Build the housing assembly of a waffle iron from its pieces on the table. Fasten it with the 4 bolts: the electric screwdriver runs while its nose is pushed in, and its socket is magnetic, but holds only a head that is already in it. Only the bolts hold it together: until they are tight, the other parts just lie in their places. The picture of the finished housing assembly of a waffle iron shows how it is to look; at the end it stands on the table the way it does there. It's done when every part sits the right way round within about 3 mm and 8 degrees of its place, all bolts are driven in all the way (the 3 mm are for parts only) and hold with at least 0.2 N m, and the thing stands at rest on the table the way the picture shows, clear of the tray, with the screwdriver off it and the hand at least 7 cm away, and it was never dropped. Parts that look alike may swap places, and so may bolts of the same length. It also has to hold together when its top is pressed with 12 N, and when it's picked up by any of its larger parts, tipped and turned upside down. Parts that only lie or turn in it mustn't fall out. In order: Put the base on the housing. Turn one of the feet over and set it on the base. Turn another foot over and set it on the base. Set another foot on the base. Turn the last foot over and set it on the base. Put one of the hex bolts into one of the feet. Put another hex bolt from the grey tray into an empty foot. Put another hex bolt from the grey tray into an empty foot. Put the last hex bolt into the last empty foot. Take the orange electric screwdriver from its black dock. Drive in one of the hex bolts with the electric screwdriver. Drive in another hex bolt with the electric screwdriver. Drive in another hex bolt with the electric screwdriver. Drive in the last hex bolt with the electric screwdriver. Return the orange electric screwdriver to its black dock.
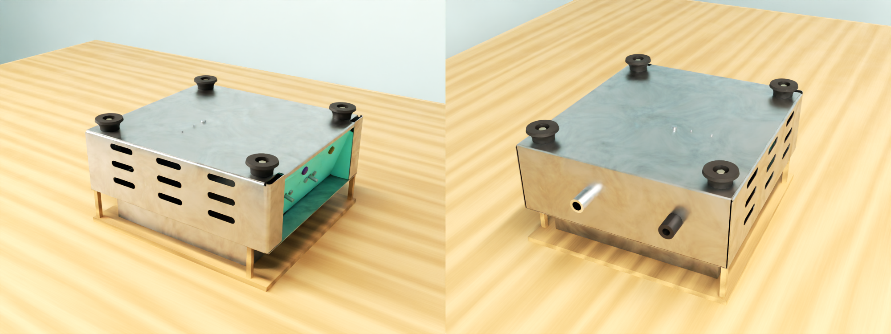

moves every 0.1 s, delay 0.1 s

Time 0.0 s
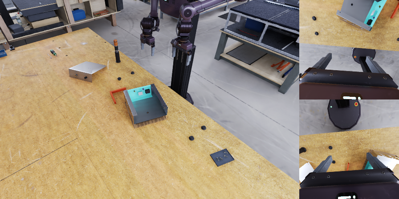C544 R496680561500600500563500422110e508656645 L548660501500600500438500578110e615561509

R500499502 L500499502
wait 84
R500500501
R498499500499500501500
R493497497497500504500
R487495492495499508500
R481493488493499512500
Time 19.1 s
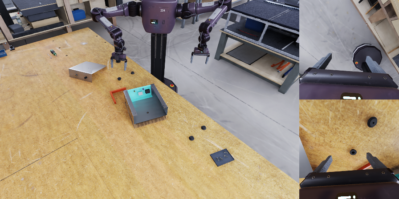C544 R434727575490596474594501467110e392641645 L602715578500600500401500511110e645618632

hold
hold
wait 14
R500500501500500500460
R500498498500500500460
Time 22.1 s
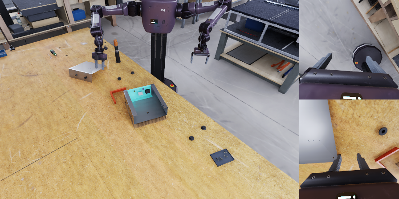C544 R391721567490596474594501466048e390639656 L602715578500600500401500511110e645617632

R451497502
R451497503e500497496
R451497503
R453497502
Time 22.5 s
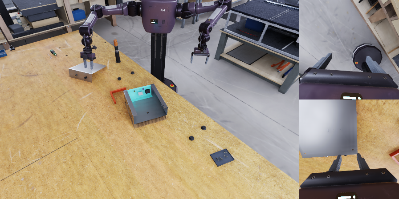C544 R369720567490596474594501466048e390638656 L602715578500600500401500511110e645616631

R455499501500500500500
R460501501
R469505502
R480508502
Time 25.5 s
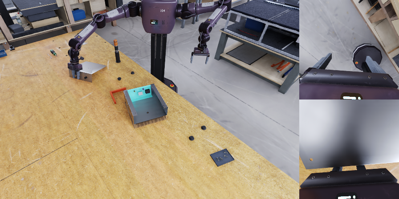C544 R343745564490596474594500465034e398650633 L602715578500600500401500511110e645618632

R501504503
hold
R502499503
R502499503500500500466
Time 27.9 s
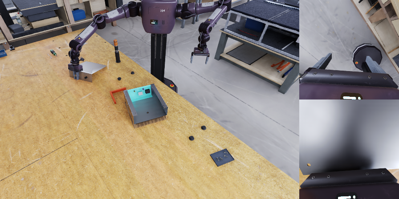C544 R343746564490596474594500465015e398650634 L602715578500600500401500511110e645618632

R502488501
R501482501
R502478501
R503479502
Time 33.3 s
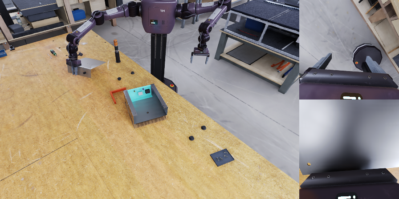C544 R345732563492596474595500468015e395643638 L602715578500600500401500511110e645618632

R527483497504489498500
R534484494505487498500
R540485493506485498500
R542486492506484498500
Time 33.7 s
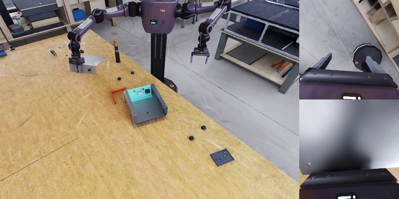C544 R358726560498598479599500488015e394640639 L602715578500600500401500511110e645618632

R542487492506484498500
R542487493506485498500e505492489
R542487493506486499500 Le498495496
R541484494506486500500e507493486
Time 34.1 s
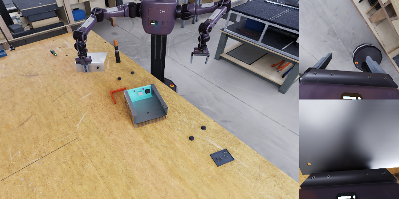C544 R374723556503599484600499509015e395638637 L602716578500600500401500511110e645619633

R541485494506485500500 Le499492495
R539488494506485500500
R540486491505486500500e512486479
R539489493506486501500e514485478
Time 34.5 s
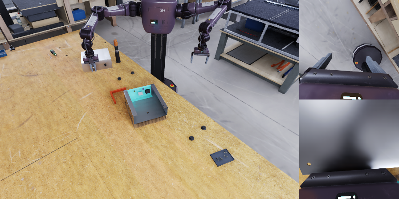C544 R394716552505600492594498534015e399632629 L602715578500600500401500511110e645617632

R539486492506485501500e517482476 Le499499497
R540486493507485502500e521483474
R540486493506485503500e523483474
R540486492506484503500
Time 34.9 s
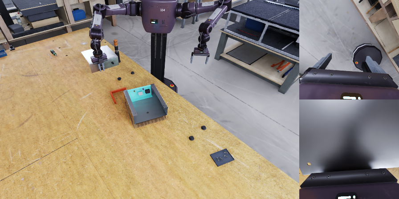C544 R411711547503600499583498555015e406624620 L602715578500600500401500511110e645617632

R538487493506484503500e527485475
R532488494505485503500e527484479 Le499500498
R525489495504488503500
R517491498504492503500
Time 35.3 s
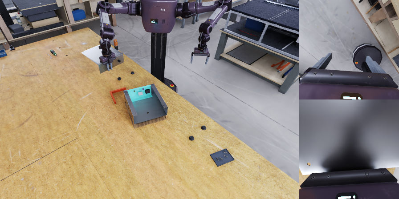C544 R424708544499600504570498571015e413619614 L602716578500600500401500511110e645617632

R511493499503494502500
R504496501
hold
hold
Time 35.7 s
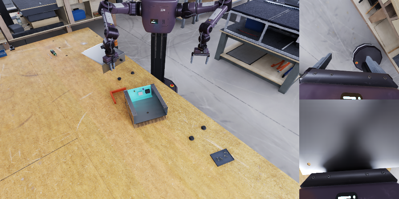C544 R428706543497600505565498576015e418618610 L602715578500600500401500511110e645617632

hold
R500498503502500502500
hold
hold
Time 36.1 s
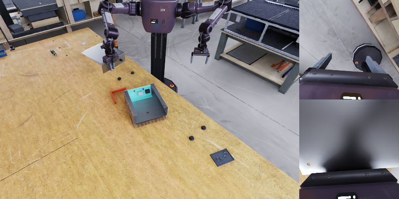C544 R428706543496600506565498576015e418618610 L602715578500600500401500511110e645617632

hold
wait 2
B502503499
B507509496
B514517492
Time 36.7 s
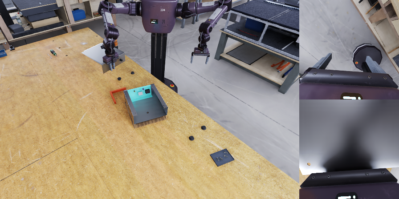C544 R429706542497600505565498576015e419618609 L602715577500600500401500512110e646617630

B520525488
B525532486
B530537483
B534542481
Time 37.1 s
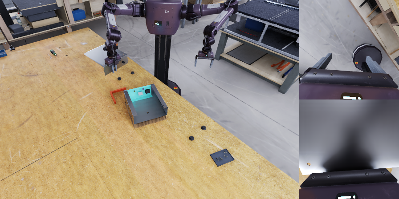C544 R435706534497600506568498573015e429618601 L611715561500600500401500516110e656617612

B537546479
R500497502 B539549478
B541551476
B542552476
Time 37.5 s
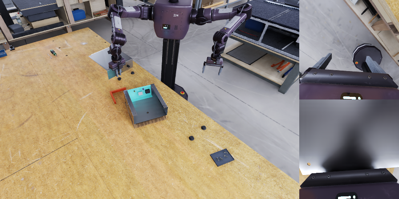C544 R445706520497600506573498568015e443618588 L622715535500600500403500523110e671617583

B541551476
B540549477
B538547478
B535544480
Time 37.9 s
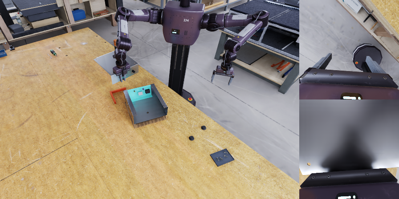C544 R454706505497600506578498562015e457618573 L631715507500600500405500530110e683617551

B531539482
B527533485
B521527488
B516520491
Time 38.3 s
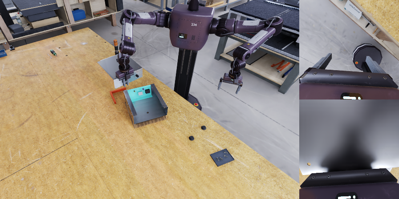C544 R459706494498600506581498558015e465618562 L636716488500600501406500534110e691617530

B510513494
B504506497
B502505498
B504511496
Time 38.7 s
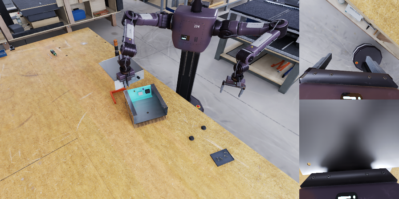C544 R460706492498600506582498557015e467618560 L637715483500600500407500536110e693617524

B508520492
B513529488
B516537485
B519544482
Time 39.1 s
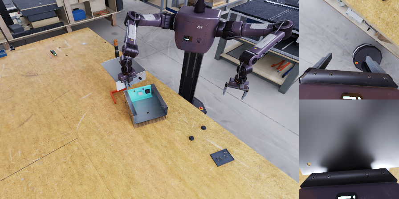C544 R466706487498600506584498555015e476618554 L643715472500600500408500539110e699617511

B521549480
B523553478
B525556476
B526559475
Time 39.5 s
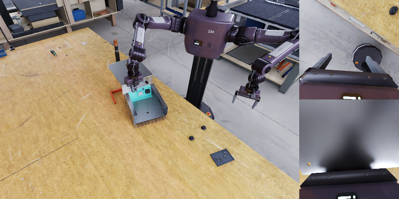C544 R477706478499600506587498549015e491618544 L652715451500600500411500545110e711617485

B526560475
B526560475
B525559476
B524556477
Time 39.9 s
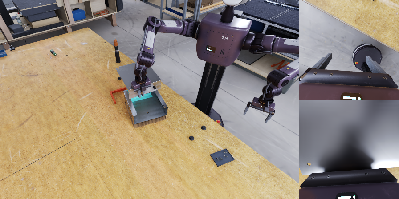C544 R489706465499600507591498542015e508618530 L661715424500600500415500552110e722617455

B522551479
B520546481
B518541483
B514534486
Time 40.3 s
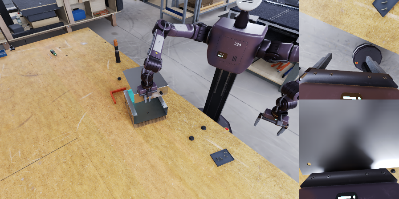C544 R496706456499600507593498537015e517618521 L666715406500600500418500557110e728617436

B510525489
B507517493
B504508496
hold
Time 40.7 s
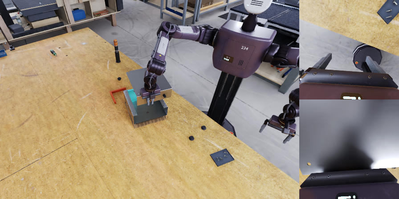C544 R500705451499600507594498534015e524618515 L668715396500600500419500559110e732617421

hold
hold
hold
hold
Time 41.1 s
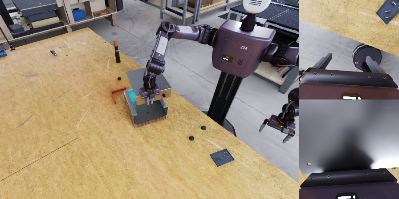C544 R499706452500600507594498534015e524618515 L668715396500600500419500559110e732617421

hold
hold
hold
hold
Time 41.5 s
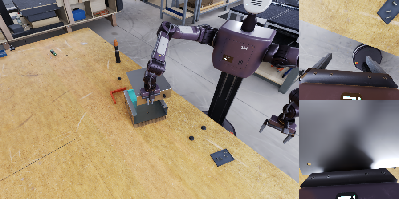C544 R500706451500600507594498534015e524618515 L668715396500600500419500559110e732617421

R501497501
hold
R501498502
hold
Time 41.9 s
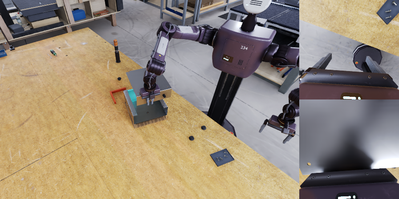C544 R499706451500600507594498534015e524618514 L668715396500600500419500559110e732617421

hold
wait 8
R502495501
R503492499
R503489493e508493487
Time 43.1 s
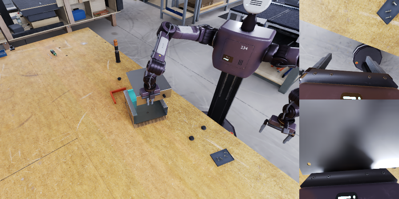C544 R499705451500600507594498534015e524618514 L668715396500600500419500559110e732617421

R502488486e512492479 Le497497498
R501492480
R501500476
R501511476
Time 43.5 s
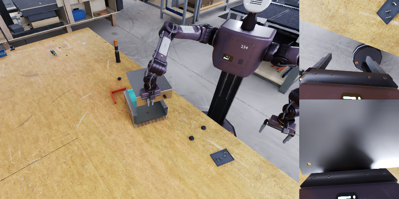C544 R500702443500600507594498534015e530617503 L668715396500600500419500559110e732617421

R500522481501500501500
R499529488
R499532495
R499531502
